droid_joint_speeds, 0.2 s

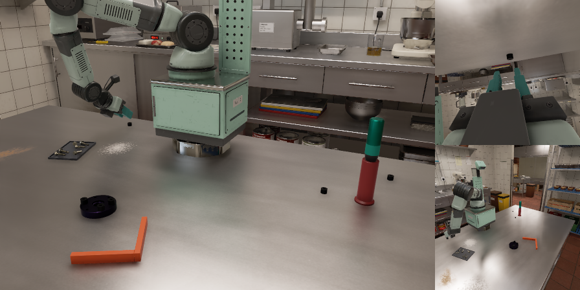R joints 43 67 -26 123 -43 31 -16, -45 -351 59, -80 2 -59, -2 -100 0, 30. Camera 1083 568 480, -84 -40 -36, -42 91 0

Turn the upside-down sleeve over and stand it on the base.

[-0.05, 0.48, -0.11, -0.21, -0.05, 0.07, 0.13, 0.68]
